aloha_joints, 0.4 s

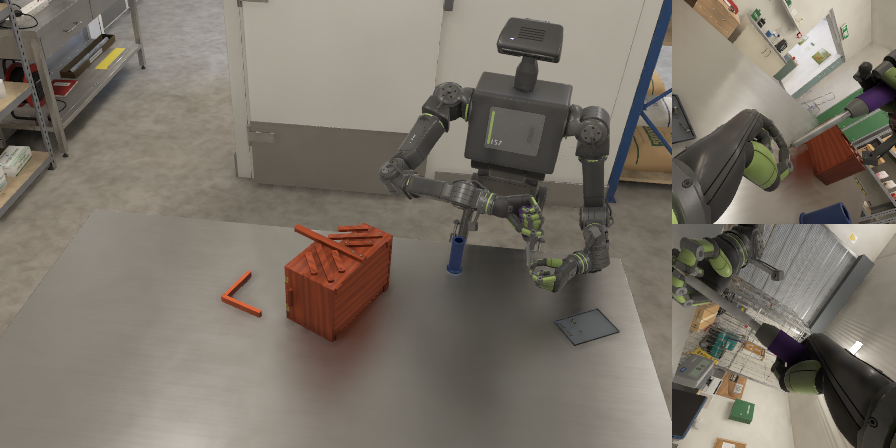R joints 62 18 -57 89 -68 29 52, 549 133 1059, 73 68 -9, -67 73 13, 0, tips 35 64 102, 19 37 69, 6 36 69, -10 32 64, -21 38 54. L joints 0 14 4 106 84 -49 27, 481 126 880, 14 -99 -5, -99 -14 5, 0, tips 18 -41 106, 19 -53 107, 6 -45 63, -10 -43 56, -22 -41 51. Torso joints 366. Base. Camera 1996 96 2090, -76 -27 -60, -34 94 1
[0.006, 0.244, 0.075, 1.845, 1.460, -0.859, 0.464, 0.00, 0.018, -0.041, 0.106, 0.019, -0.053, 0.107, 0.006, -0.045, 0.063, -0.010, -0.043, 0.056, -0.022, -0.041, 0.051, 1.077, 0.322, -1.003, 1.558, -1.190, 0.501, 0.908, 0.00, 0.035, 0.064, 0.102, 0.019, 0.037, 0.069, 0.006, 0.036, 0.069, -0.010, 0.032, 0.064, -0.021, 0.038, 0.054, 0.366, 0.000, 0.000, 0.000]

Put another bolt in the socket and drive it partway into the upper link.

[0.008, 0.246, 0.072, 1.855, 1.449, -0.857, 0.481, 0.00, 0.020, -0.052, 0.098, 0.021, -0.043, 0.101, 0.006, -0.045, 0.063, -0.010, -0.043, 0.056, -0.021, -0.041, 0.052, 1.080, 0.324, -1.008, 1.559, -1.192, 0.500, 0.916, 0.00, 0.034, 0.066, 0.102, 0.021, 0.044, 0.058, 0.005, 0.043, 0.060, -0.011, 0.043, 0.053, -0.021, 0.037, 0.054, 0.366, 0.000, 0.000, 0.000]
